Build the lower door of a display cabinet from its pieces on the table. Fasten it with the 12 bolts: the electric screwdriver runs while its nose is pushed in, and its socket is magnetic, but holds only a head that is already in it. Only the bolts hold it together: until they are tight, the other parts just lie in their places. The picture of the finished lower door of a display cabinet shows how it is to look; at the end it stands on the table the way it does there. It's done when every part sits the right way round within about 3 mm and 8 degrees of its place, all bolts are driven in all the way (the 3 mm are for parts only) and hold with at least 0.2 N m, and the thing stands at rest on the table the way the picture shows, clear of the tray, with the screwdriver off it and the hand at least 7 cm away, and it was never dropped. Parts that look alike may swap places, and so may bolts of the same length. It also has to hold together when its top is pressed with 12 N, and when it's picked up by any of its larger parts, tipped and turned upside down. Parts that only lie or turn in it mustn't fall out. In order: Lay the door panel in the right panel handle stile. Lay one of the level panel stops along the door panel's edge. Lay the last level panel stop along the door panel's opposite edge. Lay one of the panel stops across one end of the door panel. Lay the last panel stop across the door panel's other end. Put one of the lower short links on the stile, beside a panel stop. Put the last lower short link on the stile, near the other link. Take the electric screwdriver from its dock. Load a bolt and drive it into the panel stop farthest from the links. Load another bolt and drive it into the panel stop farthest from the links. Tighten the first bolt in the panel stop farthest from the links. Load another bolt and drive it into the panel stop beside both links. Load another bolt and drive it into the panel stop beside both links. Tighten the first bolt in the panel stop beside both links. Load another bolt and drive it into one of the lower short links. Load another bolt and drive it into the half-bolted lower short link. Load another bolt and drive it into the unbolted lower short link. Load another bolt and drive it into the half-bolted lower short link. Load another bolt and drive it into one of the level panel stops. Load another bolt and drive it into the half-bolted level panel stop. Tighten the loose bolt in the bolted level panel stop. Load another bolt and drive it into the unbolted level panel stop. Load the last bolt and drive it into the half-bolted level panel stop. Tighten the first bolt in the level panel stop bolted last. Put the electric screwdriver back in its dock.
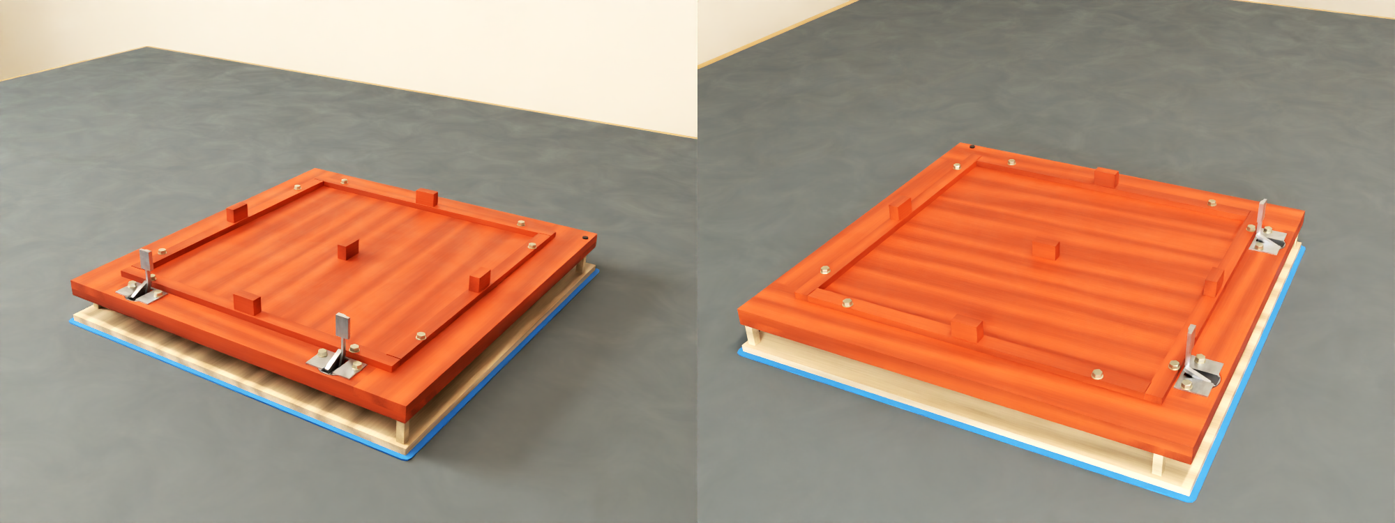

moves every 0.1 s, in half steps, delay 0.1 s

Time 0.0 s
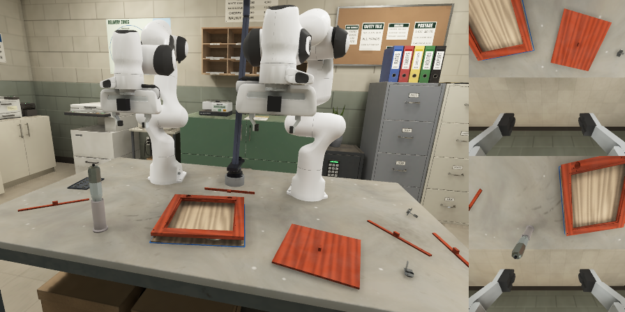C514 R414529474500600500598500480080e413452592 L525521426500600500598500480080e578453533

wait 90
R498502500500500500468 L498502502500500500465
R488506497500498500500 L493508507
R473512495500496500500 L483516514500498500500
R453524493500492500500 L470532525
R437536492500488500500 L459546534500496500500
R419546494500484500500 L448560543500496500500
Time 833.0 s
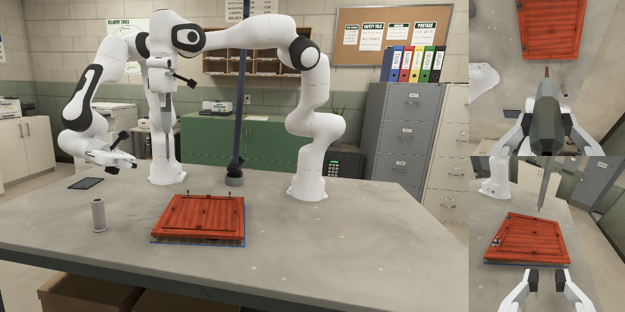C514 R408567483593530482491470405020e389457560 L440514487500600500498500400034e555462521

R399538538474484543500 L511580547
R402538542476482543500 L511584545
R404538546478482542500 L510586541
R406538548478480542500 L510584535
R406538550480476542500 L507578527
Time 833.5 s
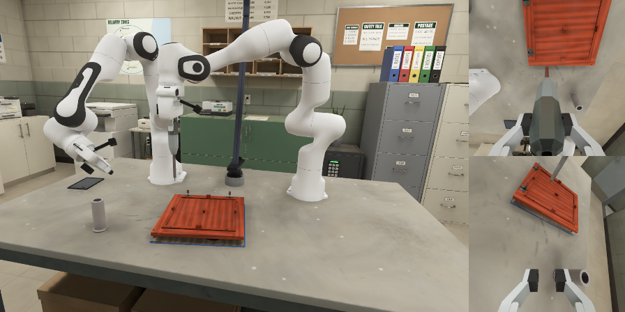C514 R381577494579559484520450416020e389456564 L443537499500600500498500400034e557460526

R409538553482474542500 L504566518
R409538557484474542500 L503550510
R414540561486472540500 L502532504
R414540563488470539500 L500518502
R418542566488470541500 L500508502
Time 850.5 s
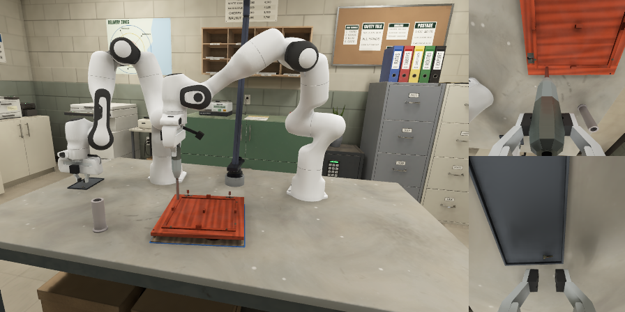C514 R323608548500600500599500487020e372461572 L444559502500600500497500400034e553463521

hold
hold
hold
hold
hold
hold
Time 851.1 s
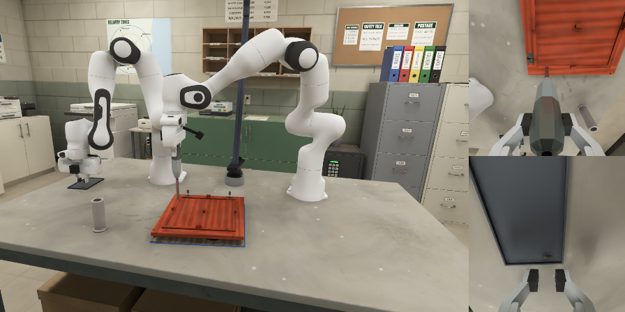C514 R323608548500600500599500487020e372461572 L444559502500600500497500400034e553463521

hold
hold
hold
hold
hold
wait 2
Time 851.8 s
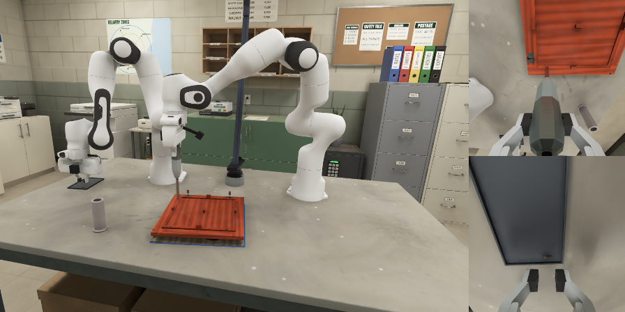C514 R323608548500600500599500487020e372461572 L444559502500600500497500400034e553463521

hold
hold
hold
hold
hold
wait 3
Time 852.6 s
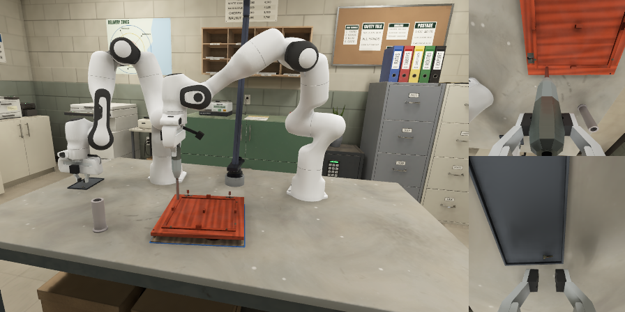C514 R323608548500600500599500487020e372461572 L444559502500600500497500400034e553463521

hold
hold
hold
hold
hold
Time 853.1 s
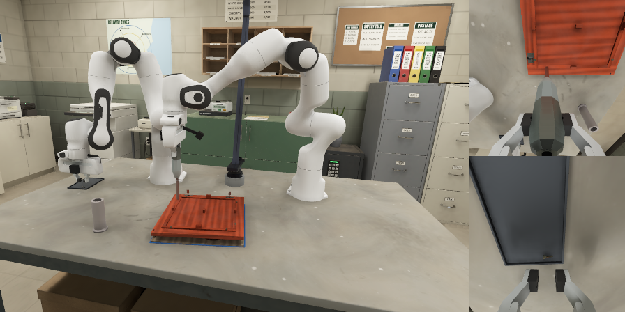C514 R323608548500600500599500487020e372461572 L444559502500600500497500400034e553463521

hold
hold
hold
hold
hold
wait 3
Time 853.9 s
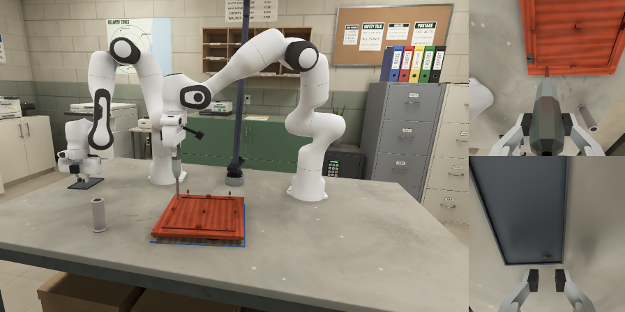C514 R323608548500600500599500487020e372461572 L444559502500600500497500400034e553463521

hold
hold
hold
hold
hold
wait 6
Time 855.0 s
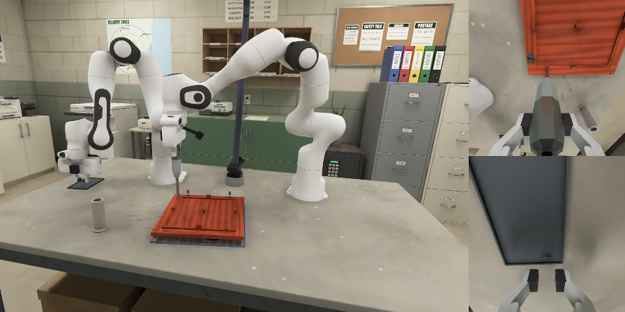C514 R323608548500600500599500487020e372461572 L444559502500600500497500400034e553463521

hold
hold
hold
hold
hold
hold
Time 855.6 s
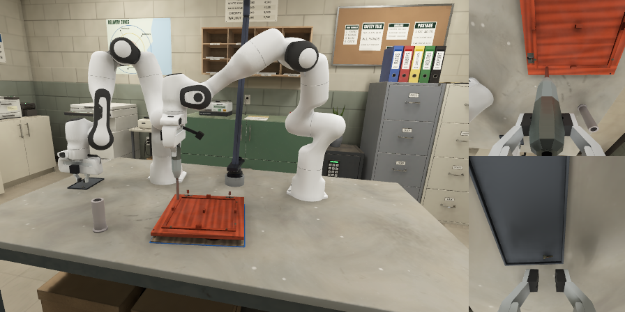C514 R323608548500600500599500487020e372461572 L444559502500600500497500400034e553463521

hold
hold
hold
hold
hold
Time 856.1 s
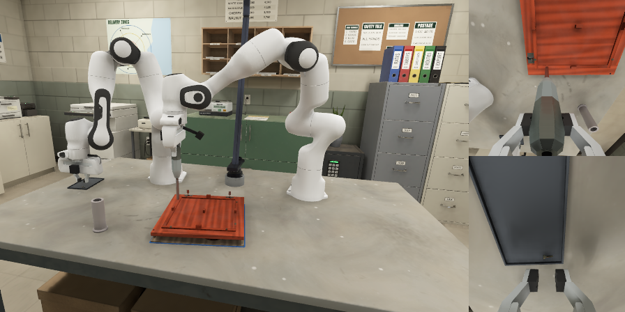C514 R323608548500600500599500487020e372461572 L444559502500600500497500400034e553463521

hold
hold
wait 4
R500502500
R500508500500496500500
R500516502500494500500
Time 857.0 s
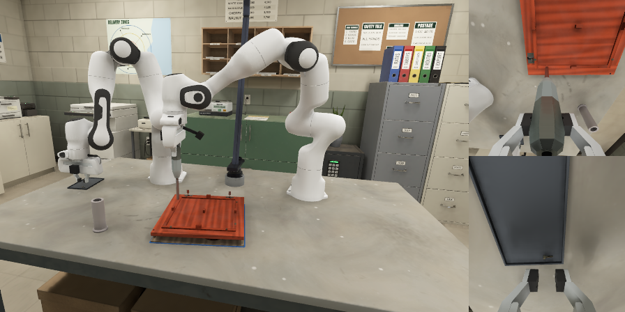C514 R323608547500600500599500487020e372461572 L444559502500600500497500400034e553463521

R500524502500494500500
R500528502500494500500
R500524500
R498516500
R498510500
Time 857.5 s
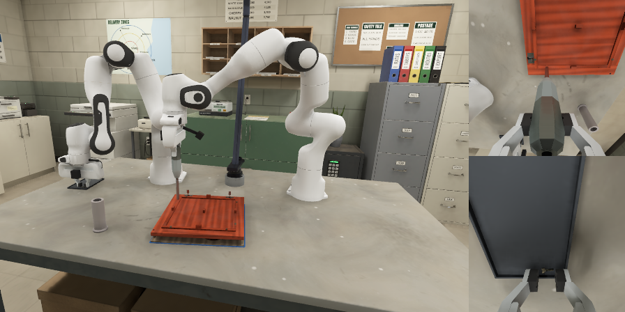C514 R323614548500600500600500492020e366465570 L444559502500600500497500400034e553463521

hold
hold
hold
hold
hold
hold
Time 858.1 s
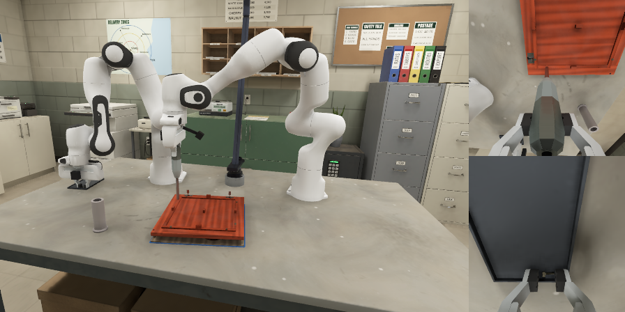C514 R323615548500600500600500492020e365466569 L444559502500600500497500400034e553463521

hold
hold
hold
hold
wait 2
R500500500500500500491
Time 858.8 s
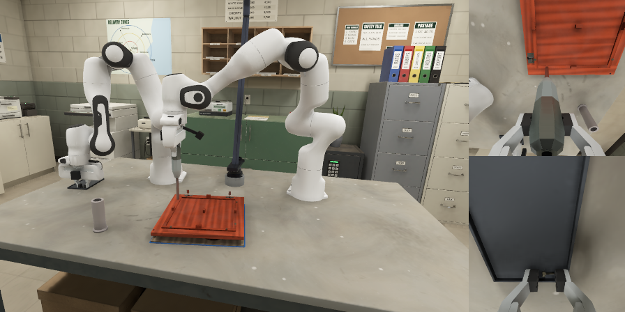C514 R323615548500600500600500492020e365466569 L444559502500600500497500400034e553463521

hold
hold
hold
hold
R500500502
R498498504
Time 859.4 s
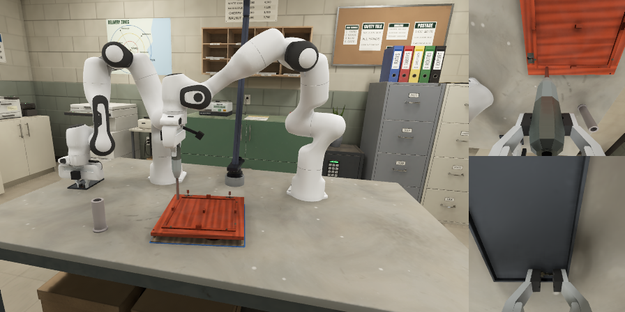C514 R323615548500600500600500492015e365466569 L444559502500600500497500400034e553463521

R499498510
R497498514
R497500514
R497502508500500500515
R500502504500500500505
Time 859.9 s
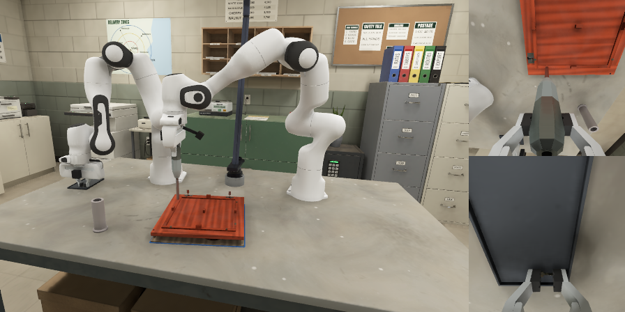C514 R322615551500600500600500492015e365465571 L444559502500600500497500400034e553463521

hold
R500496500
R500494500
R500490500
R500488500500498500491
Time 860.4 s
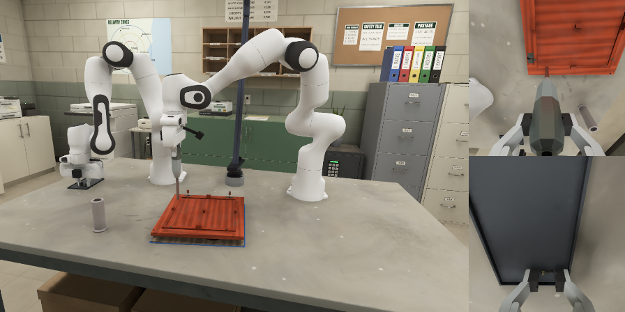C514 R322614551500600500600500492020e365465571 L444559502500600500497500400034e553463521

R500488500500488500500
R500492500500474500500
R500496500500444500500
R502500500500414500500
R504500500500398500500
